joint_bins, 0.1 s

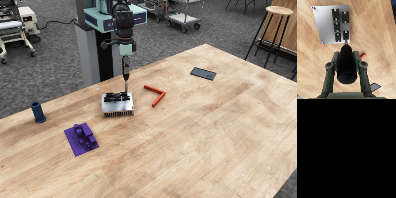R joints 26 91 63 63 1 -91 -86, 578 -248 194, 0 1 -100, -87 49 1, 33. Torso joints 685. Base. Camera 1345 -762 723, -60 52 -61, 63 78 4

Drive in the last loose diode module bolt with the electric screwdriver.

128 127 128 128 128 129 128 39 128 128 128 128
